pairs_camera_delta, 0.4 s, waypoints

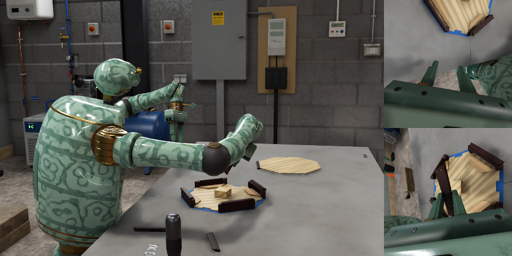R 149 124 1709, -22 60 77, 87 48 -13, 21. L -63 47 1955, 6 99 -14, -56 -8 -82, 44. Base. Camera 1373, -2 -98 -19

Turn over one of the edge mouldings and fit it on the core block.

R: position x=+73 y=+55 z=-2 rotation rx=-29.6 ry=+5.5 rz=-8.4 grip=-4 | L: position x=-19 y=+14 z=+49 rotation rx=+17.8 ry=-5.4 rz=+1.8
